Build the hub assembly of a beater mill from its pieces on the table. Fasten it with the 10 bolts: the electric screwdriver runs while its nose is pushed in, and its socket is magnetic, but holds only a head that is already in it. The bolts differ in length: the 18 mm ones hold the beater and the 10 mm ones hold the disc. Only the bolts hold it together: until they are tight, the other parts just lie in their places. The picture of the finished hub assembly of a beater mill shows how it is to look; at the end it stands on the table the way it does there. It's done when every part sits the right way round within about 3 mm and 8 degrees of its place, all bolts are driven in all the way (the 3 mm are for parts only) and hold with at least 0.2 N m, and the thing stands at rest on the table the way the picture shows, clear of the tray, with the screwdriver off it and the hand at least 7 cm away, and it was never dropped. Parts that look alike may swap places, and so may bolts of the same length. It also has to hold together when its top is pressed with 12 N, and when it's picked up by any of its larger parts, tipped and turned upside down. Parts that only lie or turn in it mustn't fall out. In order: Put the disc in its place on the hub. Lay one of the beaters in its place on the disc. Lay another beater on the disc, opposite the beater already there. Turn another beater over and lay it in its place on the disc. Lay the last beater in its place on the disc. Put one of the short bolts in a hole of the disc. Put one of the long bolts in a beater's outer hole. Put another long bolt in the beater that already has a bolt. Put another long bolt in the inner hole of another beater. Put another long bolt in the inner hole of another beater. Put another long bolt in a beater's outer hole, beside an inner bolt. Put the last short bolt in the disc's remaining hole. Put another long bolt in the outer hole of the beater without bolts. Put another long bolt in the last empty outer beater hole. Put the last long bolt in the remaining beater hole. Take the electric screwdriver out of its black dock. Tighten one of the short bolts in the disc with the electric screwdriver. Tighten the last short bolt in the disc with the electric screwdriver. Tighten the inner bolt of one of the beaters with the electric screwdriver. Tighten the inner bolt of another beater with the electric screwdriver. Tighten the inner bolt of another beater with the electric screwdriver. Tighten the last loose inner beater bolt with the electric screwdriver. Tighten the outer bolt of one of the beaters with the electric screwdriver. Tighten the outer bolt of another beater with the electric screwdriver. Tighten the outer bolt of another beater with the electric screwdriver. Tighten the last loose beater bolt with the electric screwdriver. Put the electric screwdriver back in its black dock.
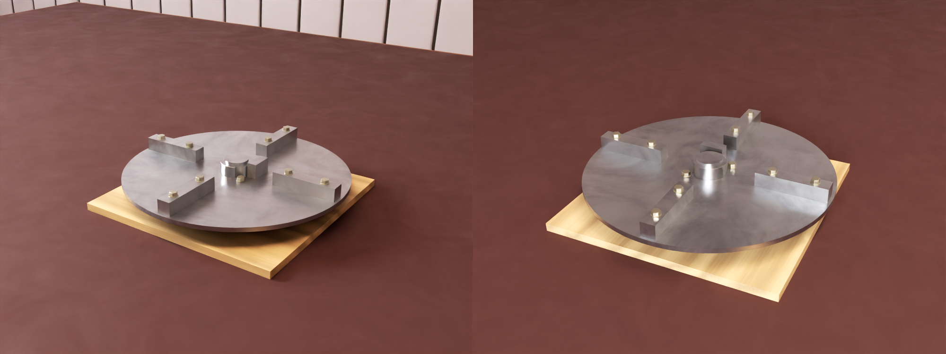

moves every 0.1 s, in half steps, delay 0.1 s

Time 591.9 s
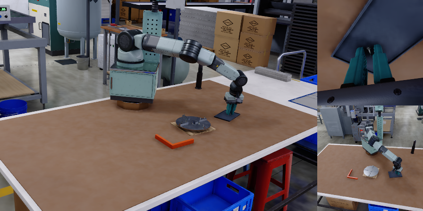C520 R618679732495597522402500478012e549587703

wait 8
R500498500
R500492500
R500484500502500500500
R502476500
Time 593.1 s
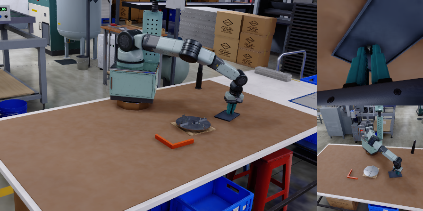C520 R618678732495597522402500478011e549586703

R502474500508500502500
R500474500514500503500
R498480500522500504500
R500486500527500506500
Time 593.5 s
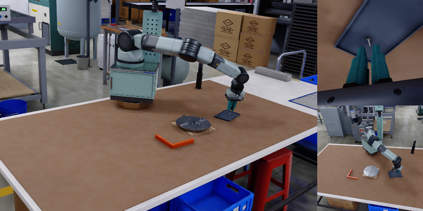C520 R618673732493595529402500478011e548585701

R500494500531498506500
R500498500531498506500
R498504500525498505500
R500508500520500504500
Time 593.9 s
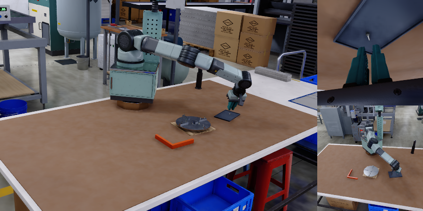C520 R618672732489586549403500477011e547593700

R500510500514500503500
R500510500
R500506500
hold
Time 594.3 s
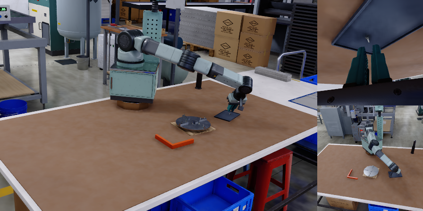C520 R618674732487582556403500477011e548599703

R500502500
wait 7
R500502500
R500506500
R500510500
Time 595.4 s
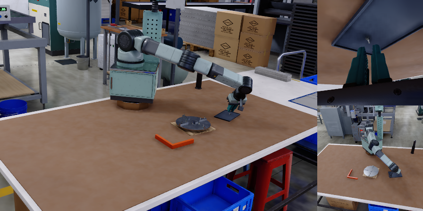C520 R618674732487582556403500477011e548600703

R500512498500498502500
R500512500
R500510500
R500508498
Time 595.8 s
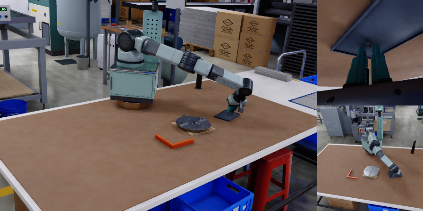C520 R618677732486582556403499476011e549602705

R500508500
R500506502
R500504502
R500504500
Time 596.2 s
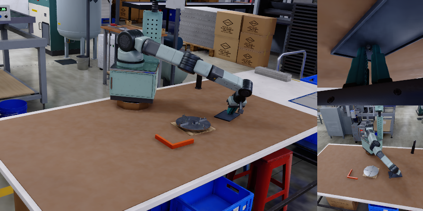C520 R618678732486582556403500476011e549603706

hold
hold
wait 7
R500500500500500500489
hold
